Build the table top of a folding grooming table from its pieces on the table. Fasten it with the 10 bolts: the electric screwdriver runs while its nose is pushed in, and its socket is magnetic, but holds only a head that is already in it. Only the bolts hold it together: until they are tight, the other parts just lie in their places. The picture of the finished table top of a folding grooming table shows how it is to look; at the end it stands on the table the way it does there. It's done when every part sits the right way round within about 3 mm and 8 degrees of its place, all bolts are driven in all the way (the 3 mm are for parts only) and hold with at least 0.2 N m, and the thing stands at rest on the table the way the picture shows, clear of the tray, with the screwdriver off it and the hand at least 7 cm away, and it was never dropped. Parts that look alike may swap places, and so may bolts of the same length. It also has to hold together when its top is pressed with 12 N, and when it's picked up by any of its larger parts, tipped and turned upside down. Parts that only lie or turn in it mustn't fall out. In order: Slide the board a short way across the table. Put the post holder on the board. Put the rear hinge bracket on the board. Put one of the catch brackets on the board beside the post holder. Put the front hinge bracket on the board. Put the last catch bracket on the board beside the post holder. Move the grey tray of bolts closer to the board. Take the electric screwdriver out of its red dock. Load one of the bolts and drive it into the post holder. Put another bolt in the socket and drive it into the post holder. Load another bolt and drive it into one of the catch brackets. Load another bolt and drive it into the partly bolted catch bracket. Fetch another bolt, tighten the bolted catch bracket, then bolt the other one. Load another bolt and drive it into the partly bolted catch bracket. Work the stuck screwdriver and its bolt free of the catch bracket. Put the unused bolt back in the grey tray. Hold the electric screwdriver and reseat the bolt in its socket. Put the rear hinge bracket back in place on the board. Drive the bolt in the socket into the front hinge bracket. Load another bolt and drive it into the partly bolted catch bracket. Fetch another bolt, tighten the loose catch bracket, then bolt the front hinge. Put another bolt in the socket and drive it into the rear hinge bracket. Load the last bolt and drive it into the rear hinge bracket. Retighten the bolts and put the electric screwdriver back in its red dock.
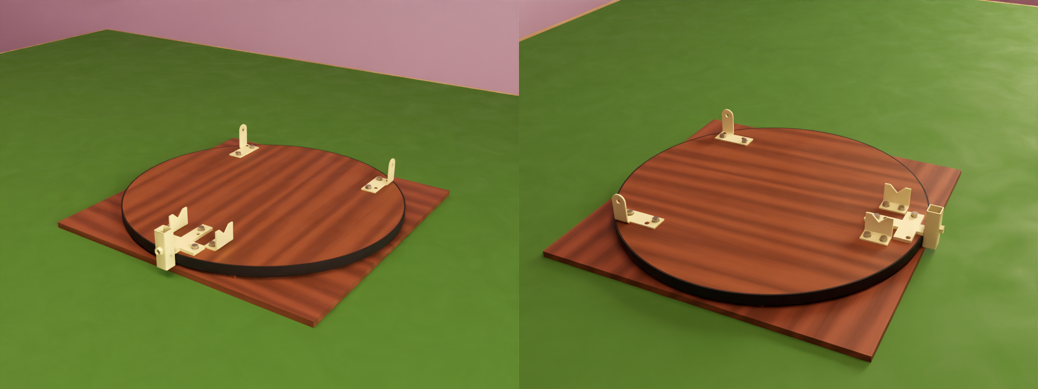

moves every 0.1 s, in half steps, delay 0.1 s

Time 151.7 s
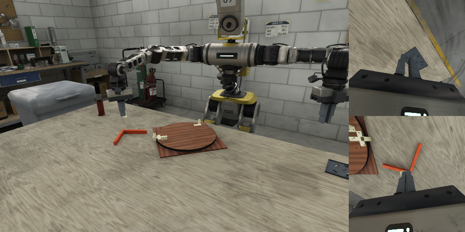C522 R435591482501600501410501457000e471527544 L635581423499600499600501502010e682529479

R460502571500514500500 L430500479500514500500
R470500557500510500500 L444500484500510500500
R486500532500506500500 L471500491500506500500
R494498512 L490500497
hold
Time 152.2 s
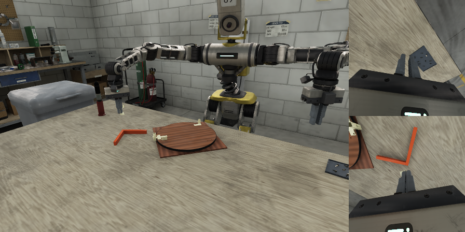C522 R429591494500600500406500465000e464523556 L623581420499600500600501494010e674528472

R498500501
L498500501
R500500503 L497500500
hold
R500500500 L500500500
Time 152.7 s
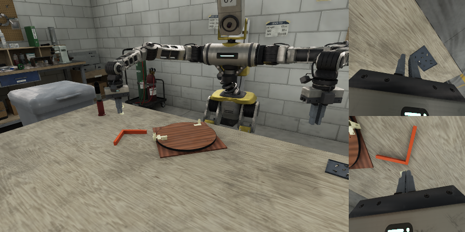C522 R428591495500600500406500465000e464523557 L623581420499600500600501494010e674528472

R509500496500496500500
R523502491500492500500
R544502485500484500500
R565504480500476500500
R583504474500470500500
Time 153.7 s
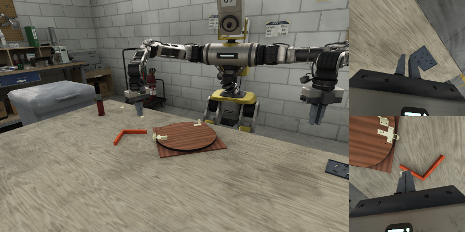C522 R457593486501600500425501434000e465520555 L623581420499600500600501494010e674528472

R599504470499466498500
R598506471500466497500e525492462
R596506472500464497500
R595504470500464500500
R595506470500464500500
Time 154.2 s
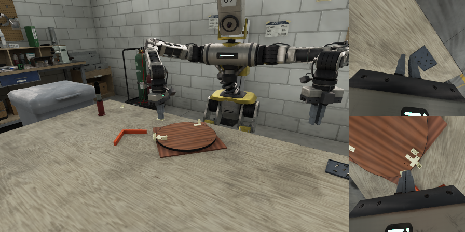C522 R484594477502600500451501413000e471518545 L623581420499600499600501494010e674528472

R595506470499466498500
R595508470499466498500
R595506468499464498500
R597506466499464498500
R595504468499466498500
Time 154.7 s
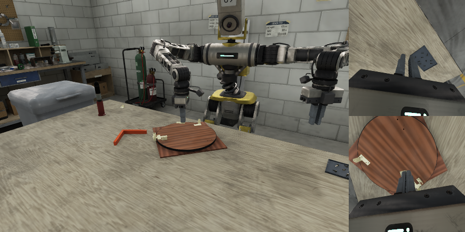C522 R509596469502600500482501402000e481520533 L623581420499600499600501494010e674528472

R594504469500466500500
R594504469500466500500
R584512473499470498500
R567520480499476498500
R545528487499484498500
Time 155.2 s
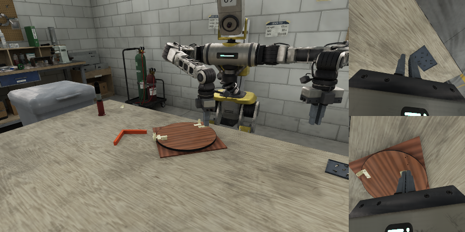C522 R534598461502600501513501401000e498524520 L623581420499600499600501494010e674528472

R524532492500492500500
R508530494498496501500
R503522498
R500512500
hold
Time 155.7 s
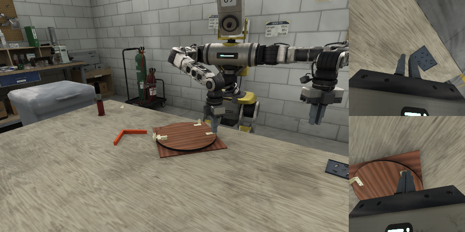C522 R541605459502600500522500402000e504529517 L623581420499600499600501494010e674528472

hold
hold
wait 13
R497504500
R496510501
R496520501500502500500
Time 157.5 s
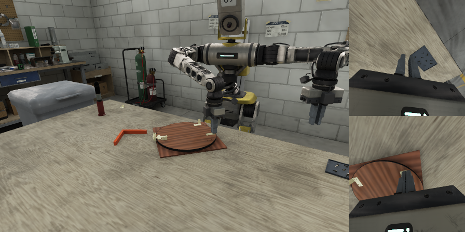C522 R541606459502600500521500402000e503529517 L623581420499600500600501494010e674528472

R496524501
R498524501
R498522501
R500518500
R500512500
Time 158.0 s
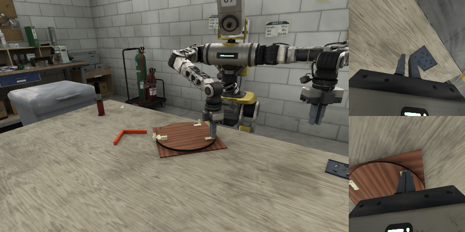C522 R540611459502600501521500402000e504533517 L623581420499600500600501494010e674528472

R500508500
R500506500
R500506500
hold
hold
hold
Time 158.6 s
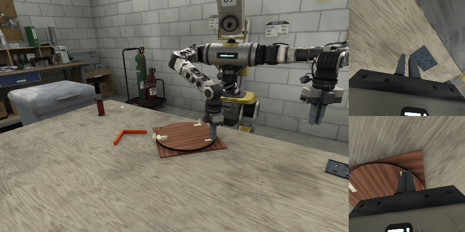C522 R540613459502600500521500402000e504534517 L623581420499600499600501494010e674528472

hold
L500500500
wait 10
R500506500502500499514
R500506500502500499506
R501504502499500498504
hold
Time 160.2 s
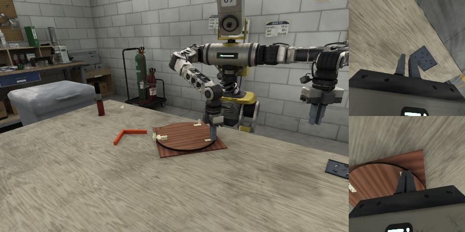C522 R540614459502600501520501402005e504534517 L623581420499600500600501494010e674528472

hold
R499498498
R499494498
R497484500
R498472501
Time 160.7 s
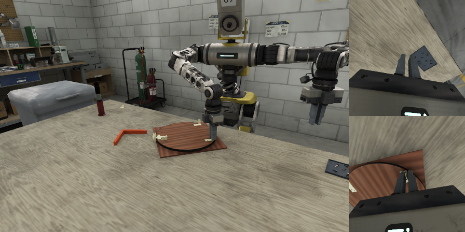C522 R540613459502600500521500402009e504534517 L623581420499600500600501494010e674528472

R500460500
R502452499
R500456500
R500464500
R500480500
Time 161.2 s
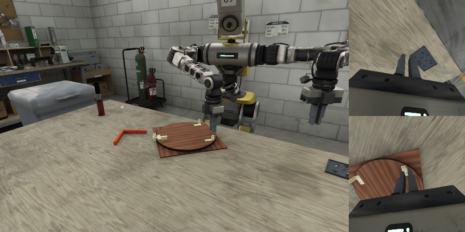C522 R540602459502600500520500402009e502528518 L623581420499600500600501494010e674528472

hold
hold
hold
R500500500
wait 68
R498500501500500500505
R491500509502504499500
R483500520502510499500
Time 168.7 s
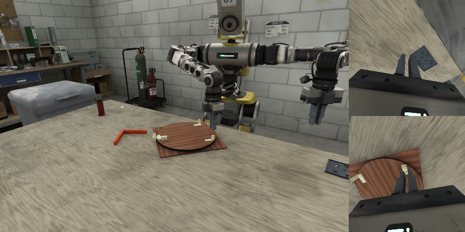C522 R539601459502600500521500402013e502527518 L623581420499600500600501494010e674528472

R466502535503518500500
R452504550503524500500e446478532
R440502561504530499500
R436502569504534499504
R433504568504536499500
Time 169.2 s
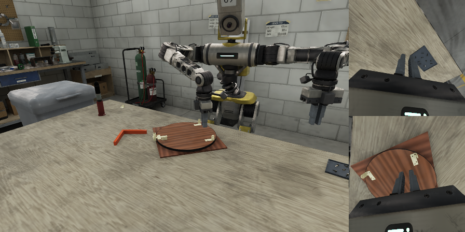C522 R529601470503600502503502400014e490522525 L623581420499600500600501494010e674528472

R432504567504534499506
R431504568506534498500
R433504571506534498503
R433502571506536501500
R433500571506536501500
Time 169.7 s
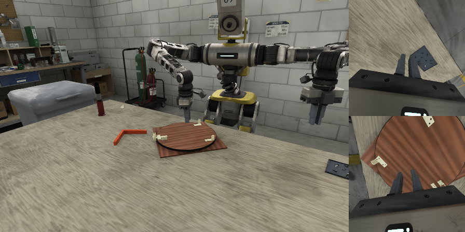C522 R511602488506600505470506405023e473519542 L623581420499600500600501494010e674528472

R430504571506534501500e460490574
R430506571506534501505
R432506570506534501500
R433506571507534500500
R431504572508534501500e473518589
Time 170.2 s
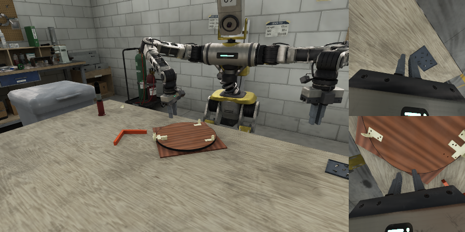C522 R493603507507600507441510420028e462517563 L623581420499600500600501494010e674528472

R431502572507536502505
R431500572507536502500e485532595
R431500572507534502500
R431502572507534502500
R431502572507534502504
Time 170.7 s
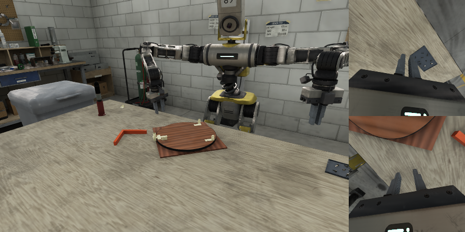C522 R475604527509599510419513443033e458524588 L623581420499600500600501494010e674528472

R430502571507534502500
R429502569507534502500
R430504571507534502500
R431506572508534504503
R433506574508534504500
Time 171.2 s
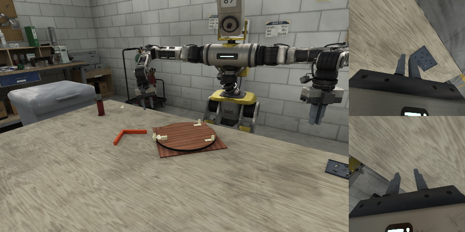C522 R456604546511599512405514473037e460529608 L623581420499600500600501494010e674528472

R433504574508534504500
R431504572508534504500
R430502571508534504500
R431502568508534504500
R432504567508534504500
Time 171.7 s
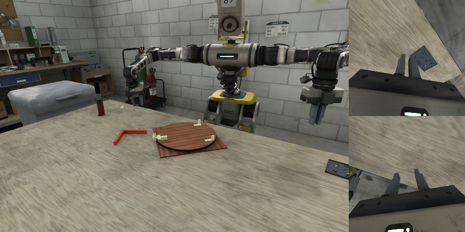C522 R438605566512598516401511505040e464534619 L623581420499600500600501494010e674528472

R431504568508534504500
R430504571509534506500
R430506571508534507500
R429506569508534507500
R434504566508532504500
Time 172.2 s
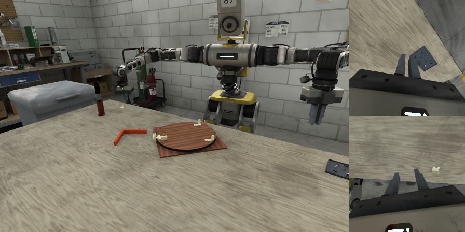C522 R419606584514597518407506537040e465534620 L623581420499600500600501494010e674528472

R444504558508528504500
R457502543506520505500
R471502528504514505500
R485500513
R495500504
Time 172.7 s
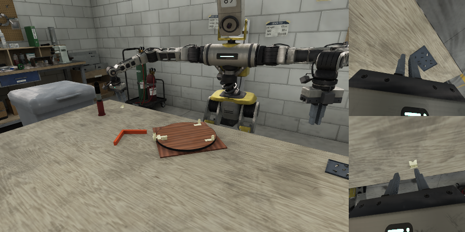C522 R406607598515597520418501558040e462533613 L623581420499600499600501494010e674528472

R500500500
hold
hold
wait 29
R498502504
R497504510503500500500
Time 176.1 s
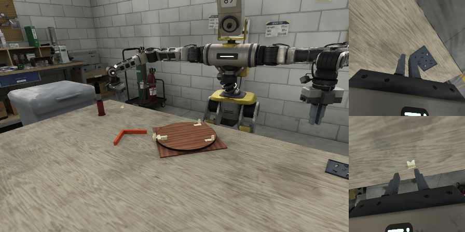C522 R405607599514597520419500558040e462533613 L623581420499600500600501494010e674528472

R497512517504498499500
R497524522504498499500
R498534524
R501542522
R502540516
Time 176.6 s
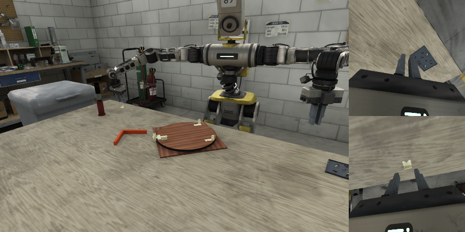C522 R405612603515596523418499557040e461534612 L623581420499600500600501494010e674528472

R501530509
R501520504500500500491
R501510502
R500504500
hold
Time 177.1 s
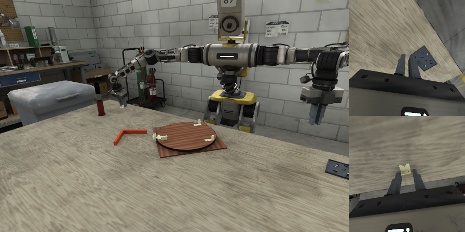C522 R405619606515596523418499557031e461536610 L623581420499600500600501494010e674528472

R500500500500500500481
hold
hold
hold
R500500500500500500490
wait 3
R499496498
R500490500
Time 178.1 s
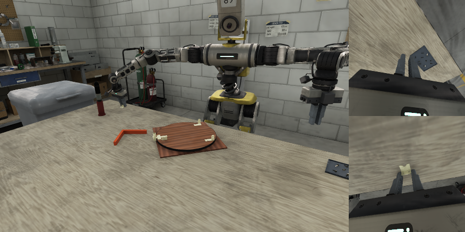C522 R405619606515596523418499557024e461536609 L623581420499600500600501494010e674528472

R500476500
R500458500
R500440500
R500426500
R500422500
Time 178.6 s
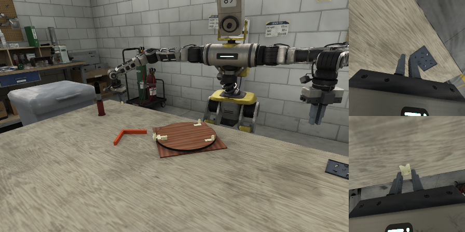C522 R405611606515596523418499557024e462534614 L623581420499600500600501494010e674528472

R502426499
R503440500
R501456502
R501474502
hold
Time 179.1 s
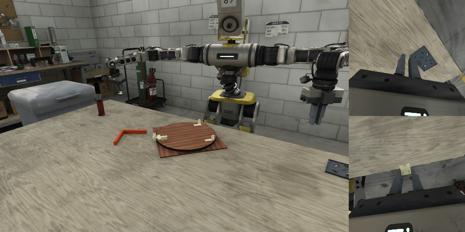C522 R405593606514596523418499557024e464533619 L623581420499600500600501494010e674528472

hold
hold
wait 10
B500500499
R501500509 L493500498500502500500 B500500490
R506500532500504500500 L474500494500506500500 B500500473
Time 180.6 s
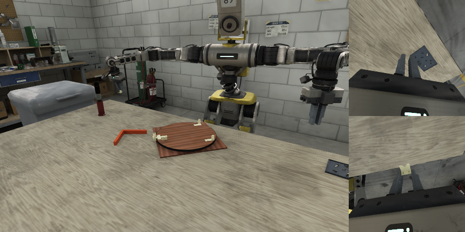C522 R405592606515596523418499557024e464533619 L623581420499600500600501494010e674528472

R514500567500510500500 L446500490500510500500 B500500455
R521502583500514500500 L429498490500512500500 B500500443
R526502573500514500500 L435498493500512500500 B500500439
R520500545 L459500498500508500500 B500500442
R504498509 L492502499 B500500454
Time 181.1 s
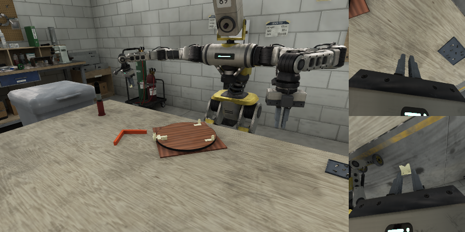C522 R420592650520596519435499576024e481536646 L584581416499600500595501469010e646527454

R484498472500496500500 L526500498498496501500 B500500471
R467498438500490500500 L558500495498488501500 B500500489
R460498425503486500500 L571500493500486500500e559498519
R464500434503488500500 L561502495500488500500
R479502461500492500500 L537500500
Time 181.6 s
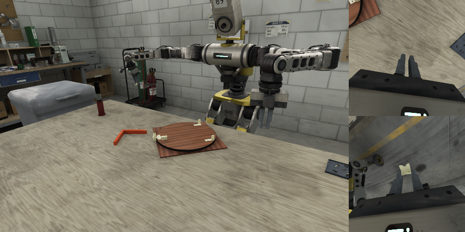C522 R423592657521596519438498579024e484534652 L578581416499600500594501465010e642528451

R491502484 L516500501500498500500
L504498499
hold
R499500498 L503500500500498500500
hold
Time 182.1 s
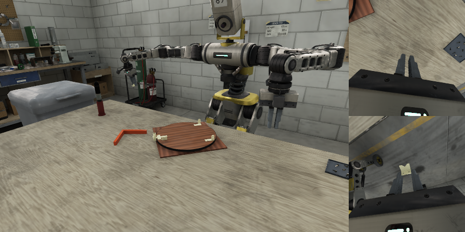C522 R420592651520596519435498576024e481532648 L583581416499600500595501468010e646528453

L500500500
R500500500 L500500500
R504500495499498498500 L496500505
R510498483496494495500 L489498515
R520498466493488488500 L474496529
R530498446489480481500 L460492547499500498500
